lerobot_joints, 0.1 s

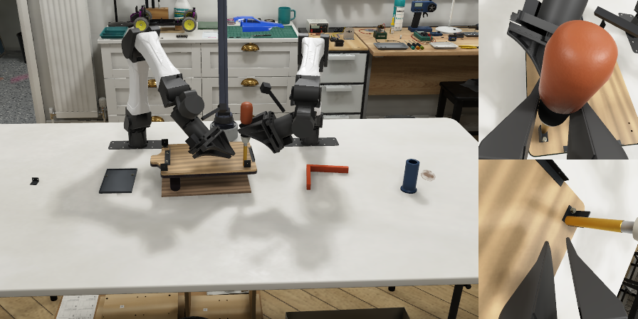R joints 29 11 109 21 65 72, 384 8 117, 29 64 -71, 43 58 69, 16. L joints 13 24 86 64 27 98, 406 44 207, -16 -88 -45, -99 16 3, 29. Camera 1876 -40 835, -90 5 -44, 5 100 0
{"right_j1.pos": 29.5, "right_j2.pos": 11.3, "right_j3.pos": 109.1, "right_j4.pos": 21.2, "right_j5.pos": 65.4, "right_j6.pos": 71.6, "right_grip.pos": 22, "left_j1.pos": 13.1, "left_j2.pos": 23.9, "left_j3.pos": 86.1, "left_j4.pos": 64.3, "left_j5.pos": 27.1, "left_j6.pos": 98.1, "left_grip.pos": 39}

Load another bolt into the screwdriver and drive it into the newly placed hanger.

{"right_j1.pos": 29.5, "right_j2.pos": 11.3, "right_j3.pos": 109.1, "right_j4.pos": 21.2, "right_j5.pos": 65.4, "right_j6.pos": 71.6, "right_grip.pos": 22, "left_j1.pos": 13.0, "left_j2.pos": 23.8, "left_j3.pos": 86.1, "left_j4.pos": 64.4, "left_j5.pos": 27.0, "left_j6.pos": 98.1, "left_grip.pos": 25}
